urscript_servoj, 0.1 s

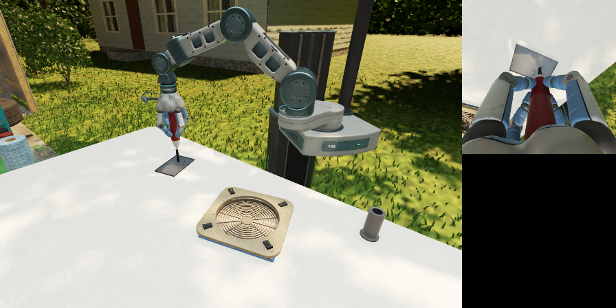R joints 63 52 41 80 -1 60 123, -58 -562 143, 2 1 -100, -54 84 0, 27, tips 0 -21 156, 24 0 156, 0 26 156, -23 0 157. Torso joints 593. Base. Camera 879 -498 523, -87 15 -47, 17 98 0
servoj([1.1036, 0.9097, 0.7075, 1.3995, -0.0199, 1.0520, 2.1391])
rq_move(211)
set_thumb([0.000, -0.021, 0.156])
set_index([0.024, 0.000, 0.156])
set_middle([0.000, 0.026, 0.156])
set_ring([-0.023, 0.000, 0.157])
set_torso([0.593])
set_base([0.000, 0.000, 0.0000])

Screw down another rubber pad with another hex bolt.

servoj([1.1228, 0.8494, 0.7358, 1.3502, -0.0155, 1.0736, 2.0136])
rq_move(235)
set_thumb([0.001, 0.002, 0.143])
set_index([-0.015, 0.001, 0.129])
set_middle([0.003, -0.012, 0.131])
set_ring([0.015, 0.001, 0.132])
set_base([0.000, 0.000, -0.0001])
